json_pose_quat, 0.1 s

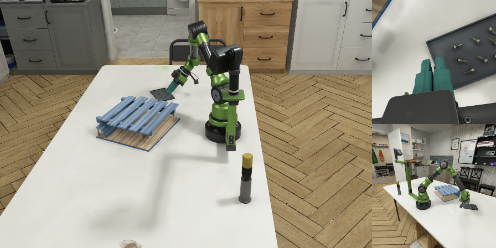R 293 -336 57, 63 19 -75, 29 -96 0, 6. Camera 27 1501 971, 8 -85 -52, -100 -8 -3
{"arm": {"position": [0.293, -0.336, 0.057], "rotation": [0.052, -0.926, -0.138, -0.349], "gripper": 0.006}}

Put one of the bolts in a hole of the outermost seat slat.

{"arm": {"position": [0.290, -0.300, 0.083], "rotation": [0.041, -0.952, -0.141, -0.268], "gripper": 0.000}}
